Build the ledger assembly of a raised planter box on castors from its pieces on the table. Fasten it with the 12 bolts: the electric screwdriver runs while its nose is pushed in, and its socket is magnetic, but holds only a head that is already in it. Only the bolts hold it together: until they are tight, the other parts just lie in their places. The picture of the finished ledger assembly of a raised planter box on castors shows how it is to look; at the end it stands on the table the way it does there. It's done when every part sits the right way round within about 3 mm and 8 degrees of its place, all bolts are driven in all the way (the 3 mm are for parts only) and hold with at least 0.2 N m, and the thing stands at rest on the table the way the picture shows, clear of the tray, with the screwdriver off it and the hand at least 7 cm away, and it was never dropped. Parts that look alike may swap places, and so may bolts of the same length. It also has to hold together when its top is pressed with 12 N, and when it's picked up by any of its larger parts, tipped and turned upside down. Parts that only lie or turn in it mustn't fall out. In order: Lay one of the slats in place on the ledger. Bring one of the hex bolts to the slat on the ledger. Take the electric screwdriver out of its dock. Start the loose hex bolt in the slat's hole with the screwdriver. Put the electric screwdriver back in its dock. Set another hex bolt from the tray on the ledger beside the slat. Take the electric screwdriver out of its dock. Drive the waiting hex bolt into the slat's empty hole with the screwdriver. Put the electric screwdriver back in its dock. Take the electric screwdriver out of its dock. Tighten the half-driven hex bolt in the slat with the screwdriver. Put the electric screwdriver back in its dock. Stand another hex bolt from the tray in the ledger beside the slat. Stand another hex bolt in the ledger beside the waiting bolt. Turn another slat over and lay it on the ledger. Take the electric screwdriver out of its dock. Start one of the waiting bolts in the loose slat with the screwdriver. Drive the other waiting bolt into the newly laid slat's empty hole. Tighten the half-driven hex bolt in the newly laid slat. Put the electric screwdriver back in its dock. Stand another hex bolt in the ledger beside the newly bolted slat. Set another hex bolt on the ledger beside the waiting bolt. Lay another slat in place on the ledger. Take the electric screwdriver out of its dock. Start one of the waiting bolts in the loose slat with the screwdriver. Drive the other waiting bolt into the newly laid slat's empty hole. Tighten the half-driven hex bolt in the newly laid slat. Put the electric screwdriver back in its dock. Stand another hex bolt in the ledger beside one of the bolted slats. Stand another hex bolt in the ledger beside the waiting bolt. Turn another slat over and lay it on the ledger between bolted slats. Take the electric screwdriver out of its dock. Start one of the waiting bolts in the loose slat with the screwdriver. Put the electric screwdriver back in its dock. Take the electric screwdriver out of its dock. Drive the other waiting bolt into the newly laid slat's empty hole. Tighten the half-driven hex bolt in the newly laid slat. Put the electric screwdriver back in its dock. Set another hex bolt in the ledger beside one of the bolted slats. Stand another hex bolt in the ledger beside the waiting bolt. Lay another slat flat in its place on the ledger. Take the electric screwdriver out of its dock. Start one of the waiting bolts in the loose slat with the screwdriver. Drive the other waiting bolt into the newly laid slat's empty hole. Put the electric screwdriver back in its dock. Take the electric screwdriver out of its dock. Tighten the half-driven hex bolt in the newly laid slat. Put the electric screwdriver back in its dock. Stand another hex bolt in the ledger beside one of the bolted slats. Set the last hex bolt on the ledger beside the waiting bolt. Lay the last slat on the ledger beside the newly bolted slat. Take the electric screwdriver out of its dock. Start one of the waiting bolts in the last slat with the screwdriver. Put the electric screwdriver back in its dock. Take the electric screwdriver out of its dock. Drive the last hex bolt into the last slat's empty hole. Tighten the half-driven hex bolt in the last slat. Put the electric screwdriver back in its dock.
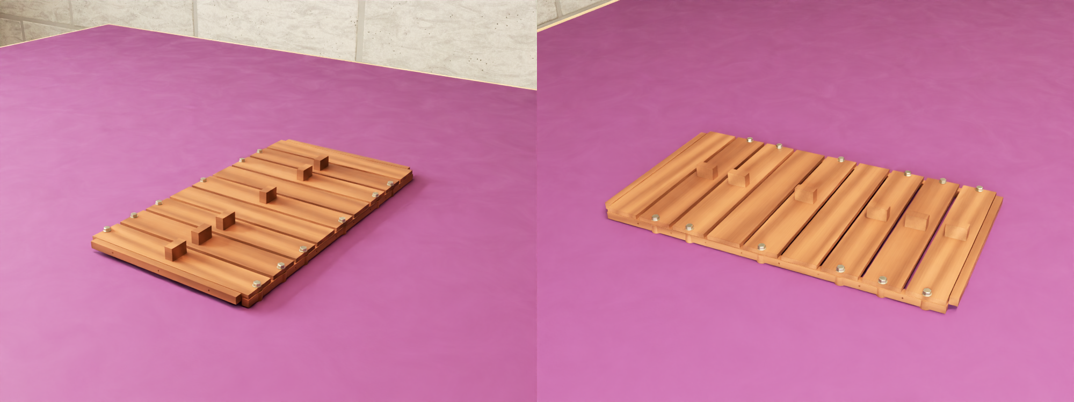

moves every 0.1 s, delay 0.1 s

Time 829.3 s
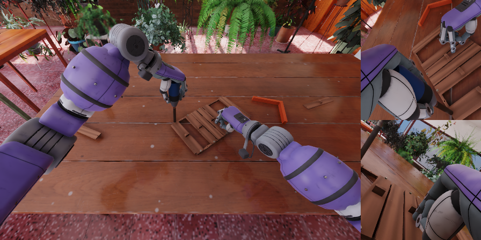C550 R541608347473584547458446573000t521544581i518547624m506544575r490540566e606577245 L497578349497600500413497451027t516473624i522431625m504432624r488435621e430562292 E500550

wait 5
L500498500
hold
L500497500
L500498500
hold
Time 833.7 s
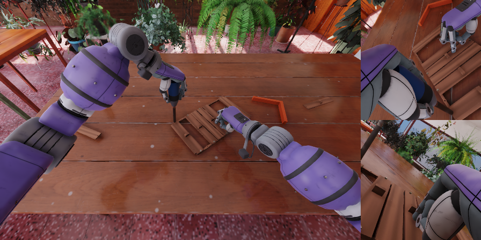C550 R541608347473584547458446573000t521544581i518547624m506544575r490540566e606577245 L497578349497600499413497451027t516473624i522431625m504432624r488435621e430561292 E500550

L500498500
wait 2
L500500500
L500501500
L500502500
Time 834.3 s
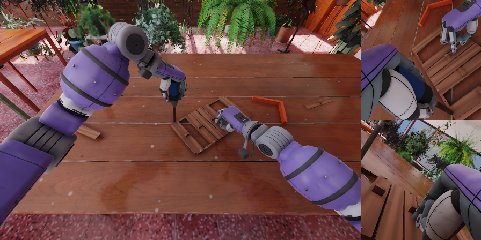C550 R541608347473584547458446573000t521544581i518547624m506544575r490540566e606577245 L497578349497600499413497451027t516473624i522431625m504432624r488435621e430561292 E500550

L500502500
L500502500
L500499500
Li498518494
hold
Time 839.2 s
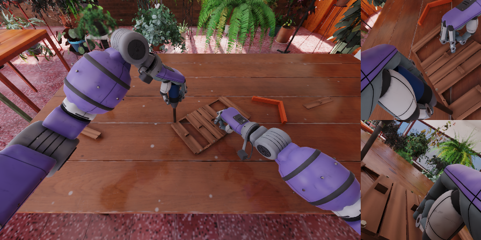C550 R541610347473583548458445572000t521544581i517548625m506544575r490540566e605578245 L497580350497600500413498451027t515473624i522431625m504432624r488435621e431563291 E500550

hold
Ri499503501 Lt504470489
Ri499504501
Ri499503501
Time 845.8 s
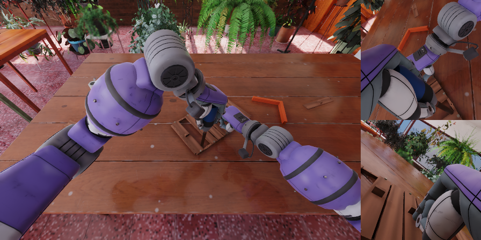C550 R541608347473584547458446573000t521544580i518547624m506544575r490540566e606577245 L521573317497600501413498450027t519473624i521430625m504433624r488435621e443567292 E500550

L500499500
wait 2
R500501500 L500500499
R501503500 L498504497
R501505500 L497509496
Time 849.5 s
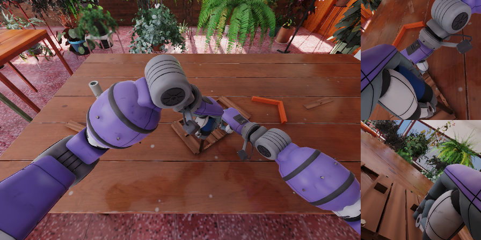C550 R541610347473583548458445572000t521544581i517549625m506544575r490540566e605578245 L521581316498600501413498450026t519473624i521431625m504433624r488435621e440572288 E500550

hold
Ri500497499 Lt496470489i500518495m501504499
L500509499t491470489m501501500
Lm501503499
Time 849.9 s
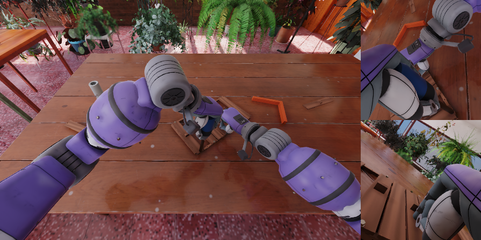C550 R541610347473583548458445572000t521544580i517548625m506544575r490540566e605578245 L521581316498600501414498450025t524473624i520430625m504435623r488435621e440572288 E500550

hold
Ri500496499 L499510501i500517495m500506498
Lt500470488
Lt501470488
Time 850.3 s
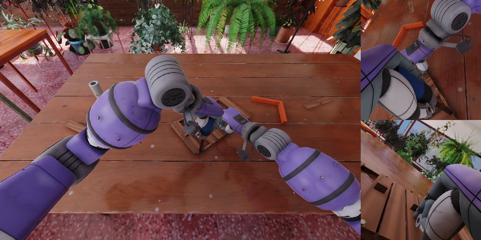C550 R541610347473583548458445572000t521544581i517548625m506544575r490540566e605578245 L521581316498600501413498450027t517473624i521431625m504433624r488435621e440572288 E500550

hold
L499509501
hold
hold
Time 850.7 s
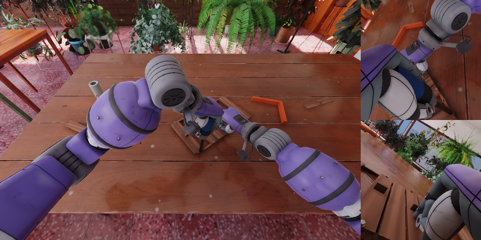C550 R541610347473583548458445572000t521544581i517548625m506544575r490540566e605578245 L521581316498600501413498450027t517474624i521431625m504433624r488435621e440572288 E500550

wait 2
Ri501496498
Le501509494
Ri501494498 L498506501
L499500501
Ri501493498 L496497503499500498500
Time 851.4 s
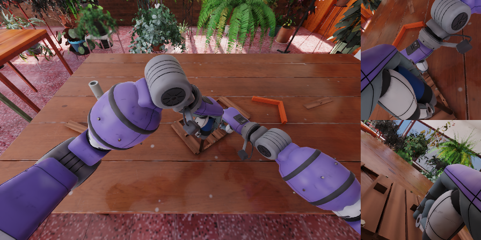C550 R541610347473583548458444572000t521544581i517549625m506544575r490540566e605578245 L521581316498600501413498450027t517474624i521431625m504433624r488435621e441573287 E500550

Ri501495498 L490499506496500494500
L485502509493500489500
L481504512491500486500
Ri501495498 L480506513490500485500
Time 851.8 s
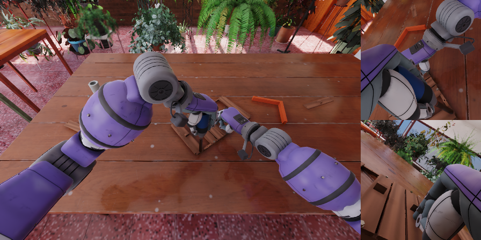C550 R541610347472583548458444572000t521544581i517548624m506544575r490540566e605578245 L518580317507600495413503450027t517473624i522431625m504433624r488435621e437575285 E500550

Ri501494498 L480507513490500484500
L481508512491500485500t502470489
L482508511492499487500
Ri500496498 L487505508494499490500
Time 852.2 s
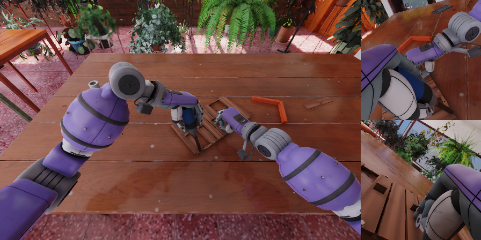C550 R541610347472583548458444572000t521544580i517548624m506544575r490540566e605578245 L511582321527595483415515449027t517473624i522431625m504432624r488435621e429579277 E500550

L494499504
R501506499 L502493499501500502500
R501503499 L509487496505500508500
R500499499i500498499 L515483493507500512500
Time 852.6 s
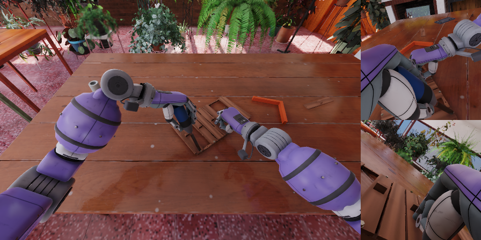C550 R541610347473583548458445572000t521544580i517546624m506544575r490540566e606578245 L507582323537590477417521448027t516474624i522431625m504432624r488435621e427580274 E500550

R500496500 L519479493508500514500
R500496500i500498499 L521480492509500516500
R500497500i500499500 L521486490510501516500
Ri500501500 L519492489509500515500
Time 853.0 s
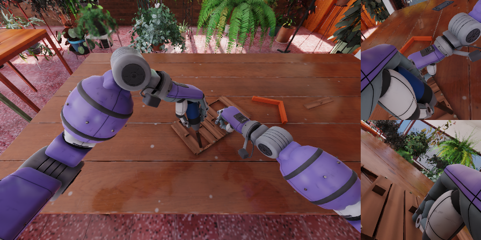C550 R541609347473584547458446573000t521544580i518544623m506544575r490540566e606577245 L513576321521597486415511449027t516473624i522431625m504432624r488435621e433573284 E500550

L517496490508500514500
L513497493507500510500
Ri500502501 L506498496503500505500t503470489
R500500500 L501499499
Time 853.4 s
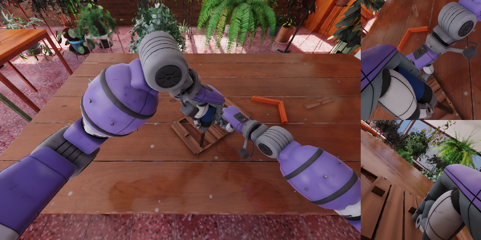C550 R541608347473584547458446573000t521544580i518544623m506544575r490540566e606577245 L520573317498600500413498450027t516473624i522431625m504432624r488435621e441567291 E500550

hold
Ri499502501 L500499500500500499500
hold
hold
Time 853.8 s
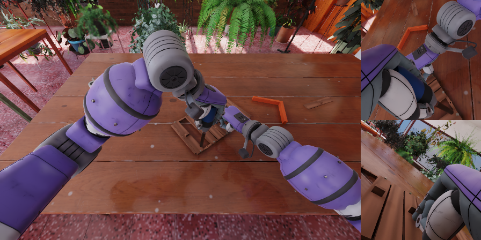C550 R541608347473584547458446573000t521544581i518547624m506544575r490540566e606577245 L521573317497600500414498450027t516473624i522431625m504432624r488435621e442567292 E500550

hold
hold
L500495500
L499486501
L492480506500498500500
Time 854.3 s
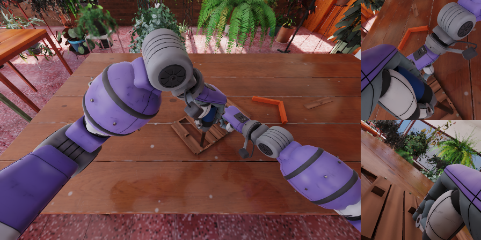C550 R541608347473584547458446573000t521544580i517547624m506544575r490540566e606577245 L521571317497600500414498450027t517473624i522431625m504432624r488435621e442567292 E500550

L479483513500493500500
L466488520500488500500t503470489
L461490523500486500500
L459492525500486500500
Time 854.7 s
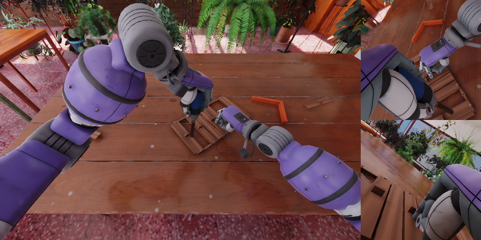C550 R541608347473584547458446573000t521544580i517547624m506544575r490540566e606577245 L510565323497600500420498439027t517473624i522431625m504432624r488435621e438563293 E500550

L457493526500486501500
L456493526499486501500
L456493525500486500500
L456494525500486500500
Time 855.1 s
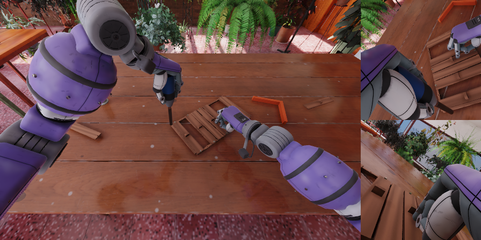C550 R541608347473584547458446573000t521544580i517547624m506544575r490540566e606577245 L492562334497600498435497424027t517473624i522431625m504432624r488435621e427561291 E500550

L456494525500486500500
L457493525500485501500t504470488
L459492525500486501500
L458491526500486500500
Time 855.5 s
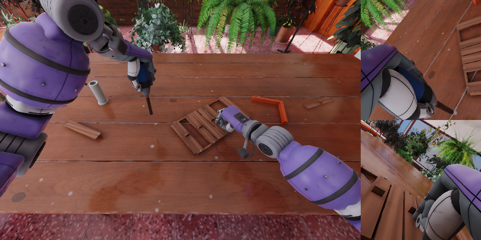C550 R541608347473584547458446573000t521544580i517547624m506544575r490540566e606577245 L473560345497600498452496412027t517473624i522431625m504432624r488435621e419558288 E500550

L458492524500486500500
L458492523500486501500t502470489
L458491523500486501500
L458491524501485500500
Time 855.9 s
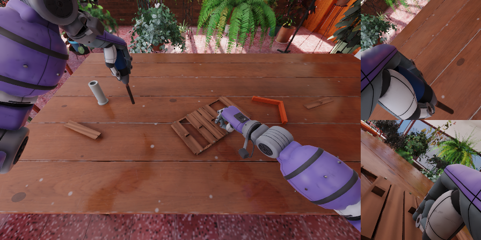C550 R541608347473584547458446573000t521544580i517547624m506544575r490540566e606577245 L455557355498600496471496404027t518473624i522431625m504432624r488435621e413553287 E500550

L458492525501485500500
L459492526500486501500
L460490526500486501500
L458490527500485501500
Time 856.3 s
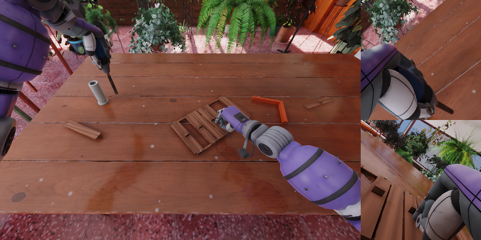C550 R541608347473584547458446573000t521544580i517547624m506544575r490540566e606577245 L437554366499600495493495400027t517473624i522431625m504432624r488435621e411548288 E500550

L457491525501486500500
L457492524501486500500
L459493523501486501500
L465493522500488501500
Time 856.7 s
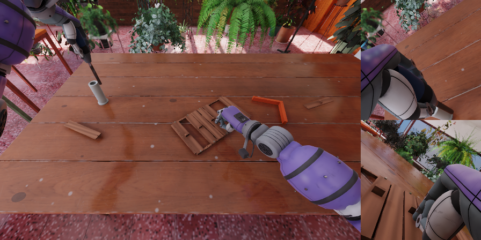C550 R541608347473584547458446573000t521544580i517547624m506544575r490540566e606577245 L418550377500600495514495401027t518473624i522431625m504432624r488435621e412540291 E500550

L474495517500491501500m501507498
L484496511501494501500
L494497504
L499498501
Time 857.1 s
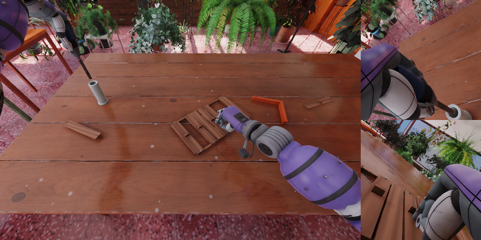C550 R541608347473584547458446573000t521544580i517547624m506544575r490540566e606577245 L408549383500600495526495404027t518473624i522431625m504432624r488435621e415532295 E500550

Lm500507497
hold
hold
L500500500
L500502500
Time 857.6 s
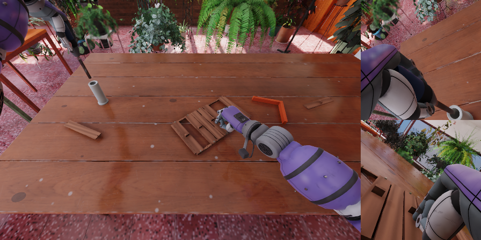C550 R541608347473584547458446573000t521544580i517547624m506544575r490540566e606577245 L408549383500600495526496403026t518473624i522431625m504432624r488435621e415532295 E500550

L500504501
L500505501
L500505500
L500504500
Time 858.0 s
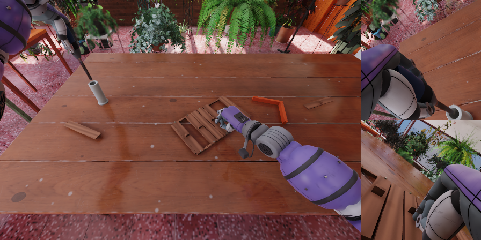C550 R541608347473584547458446573000t521544580i517547624m506544575r490540566e606577245 L408551383500600495526495403026t518473624i522431625m504432624r488435621e415533295 E500550

L499503500t502471489
L499504500
L500504500
L500504500
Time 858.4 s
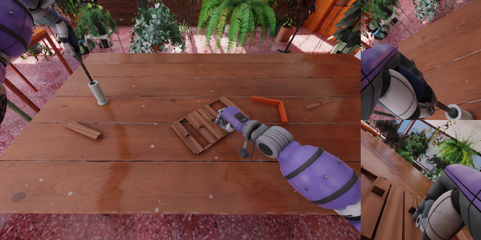C550 R541608347473584547458446573000t521544580i517547624m506544575r490540566e606577245 L407553383500600495526495403026t518473624i522431625m504433624r488435621e415534294 E500550

L500504500
L500504500t501471489
L500504500
L500504499
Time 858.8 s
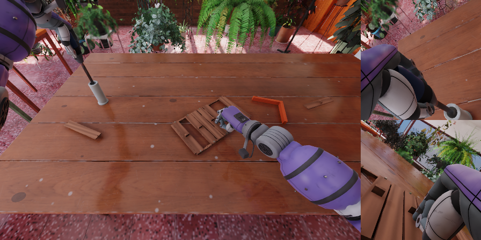C550 R541608347473584547458446573000t521544580i517547624m506544575r490540566e606577245 L407555383500600495526496403026t517473624i522431625m504432624r488435621e415536294 E500550

L500504499
L500504500
L500502500
hold
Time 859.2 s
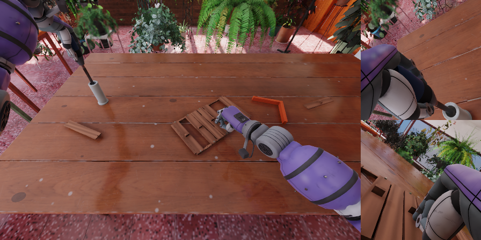C550 R541608347473584547458446573000t521544580i517547624m506544575r490540566e606577245 L407558383500600495526496403026t517473624i522431625m503432624r488435621e415537293 E500550

L500499500
hold
Lt503471489m501508497
L501501500
L501508500
L500516500
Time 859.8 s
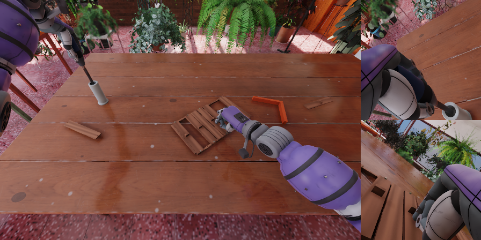C550 R541608347473584547458446573000t521544580i517547624m506544575r490540566e606577245 L407559383500600495526496403026t517473624i522431625m504432624r488435621e415537293 E500550

L499521499
L500522499
L500524500
L501523501
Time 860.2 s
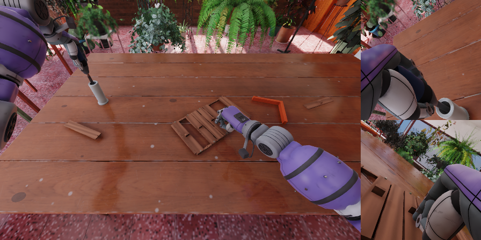C550 R541608347473584547458446573000t521544580i517547624m506544575r490540566e606577245 L407568383500600495526496403026t517473624i522431625m504432624r488435621e414542292 E500550

L501520501
L500515500
hold
L500501500
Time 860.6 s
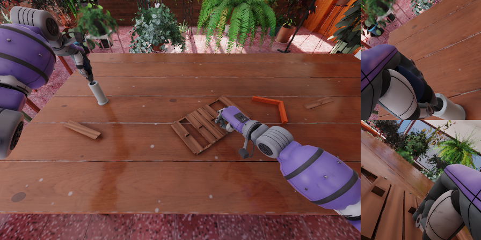C550 R541608347473584547458446573000t521544580i517547624m506544575r490540566e606577245 L407576383500600495526495403026t517473624i522431625m504432624r488435621e414547290 E500550

hold
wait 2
L500500499
L500503498
L500505499
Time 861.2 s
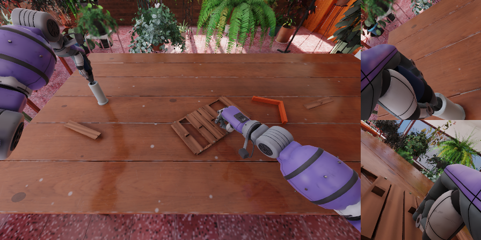C550 R541608347473584547458446573000t521544580i517547624m506544575r490540566e606577245 L407577383500600495526496403026t517473624i522431625m504432624r488435621e414547290 E500550

L500504500
L501504499
L501504499
L500499500i498518495
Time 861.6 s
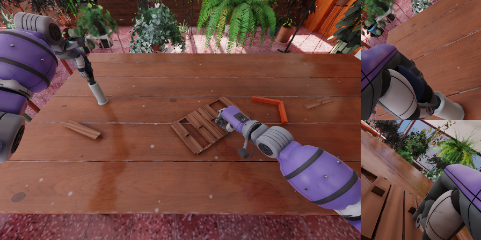C550 R541608347473584547458446573000t521544580i517547624m506544575r490540566e606577245 L407579383499600496526496403026t517473624i522431625m504432624r488435621e414548290 E500550

hold
L500499500
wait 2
Lt502471489
L500500499t501475491i500515496m501506498
Lt500489497i500506499m500503499
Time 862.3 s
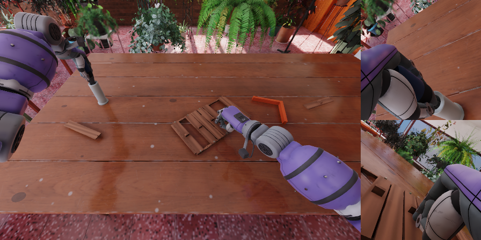C550 R541608347473584547458446573000t521544580i517547624m506544575r490540566e606577245 L407579383500600495526496403027t517473624i520430625m504432624r488435621e414548290 E500550

Lt500501500i500499500m500499500
L501500500t500501500m500499500r500499500
Lt500501500i499498500m500498500r500497500
Lt500501500i499498500m500498500r500496500
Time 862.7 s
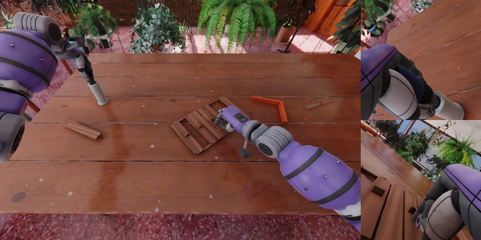C550 R541608347473584547458446573000t521544580i517547624m506544575r490540566e606577245 L407579383500600496526496403030t517475624i521429625m504431624r488435621e414548290 E500550

Lt500504500i500496500m500496500r500494500
Lt499513499i500490500m500489500r500488500
Lt498511500i501492500m500491501
Lt498507500i500497500m500495501
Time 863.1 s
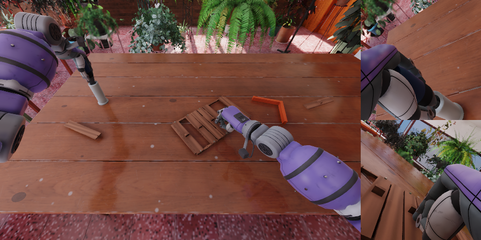C550 R541608347473584547458446573000t521544580i517547624m506544575r490540566e606577245 L408578383500600495526496403036t517478624i520425625m503427624r488429621e414548290 E500550

L500500500500499500500t499501500
Lt500503500i500498500m501497500r500495500
Lt500503500
hold
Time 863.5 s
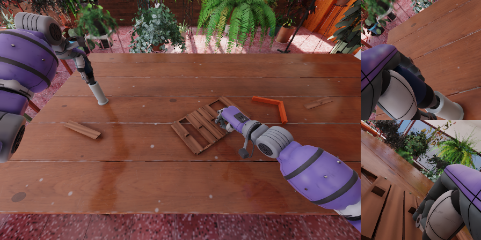C550 R541608347473584547458446573000t521544580i517547624m506544575r490540566e606577245 L408579383500600495526496404053t515487624i521420625m504420625r488419621e414548290 E500550

Lm500499500
L500492500
L499483500
L499472500
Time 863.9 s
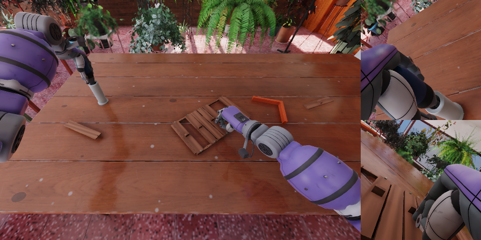C550 R541608347473584547458446573000t521544580i517547624m506544575r490540566e606577245 L408578383500600495526496404058t515490624i521417625m504417625r488416621e414548290 E500550

L500464500
L500460500
L500461501
L500467501
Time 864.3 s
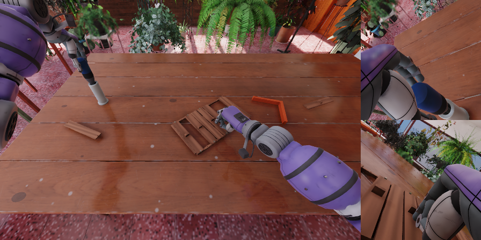C550 R541608347473584547458446573000t521544580i517547624m506544575r490540566e606577245 L407563383500600496527496404058t515490624i521417625m504417625r488416621e414541292 E500550

L500475500
L500487500
L500495500
hold
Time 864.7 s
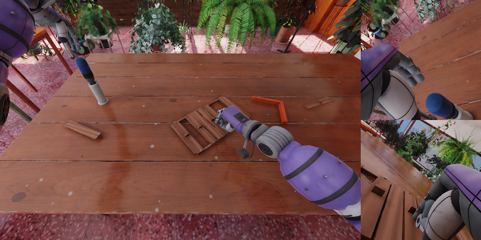C550 R541608347473584547458446573000t521544580i517547624m506544575r490540566e606577245 L407552383500600496527496404058t515490624i521417625m504417625r488416621e416534295 E500550

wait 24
Li500499500
Lt500503501i500495501m500507498r500503500
Lt500511501i498487501m500526485r500521493
Lt500517500i496483500m501535467r501537475
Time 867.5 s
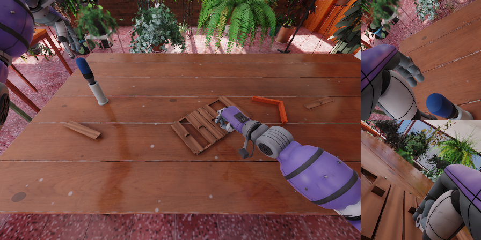C550 R541608347473584547458446573000t521544580i517547624m506544575r490540566e606577245 L407552383500600495526496404059t515491624i521416626m504418625r488416621e416534295 E500550

Lt500518498i495484497m502528459r502538453
Lm502514466r501522454
Lr501507475
Lm500501492r501501493
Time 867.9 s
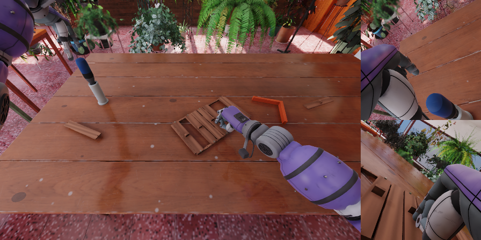C550 R541608347473584547458446573000t521544580i517547624m506544575r490540566e606577245 L407552383500600495527496404068t515509624i516397625m506454587r489458585e416534295 E500550

Lr500499496
Lm500500499
hold
hold
